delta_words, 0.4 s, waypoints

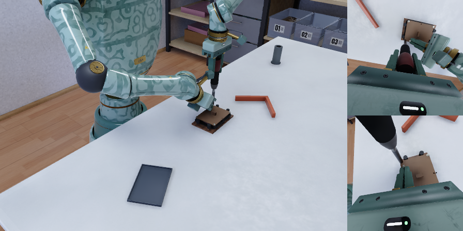R 131 644 1028, 47 71 53, 75 0 -67, 2. L 149 514 1059, 0 100 0, -66 0 -75, 34. Base. Camera 1446, 0 55 83, 100 0 0

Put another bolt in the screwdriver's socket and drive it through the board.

R down 1 tipaway 0 close 2 L down 6 tipaway 0 close 10 B500500500
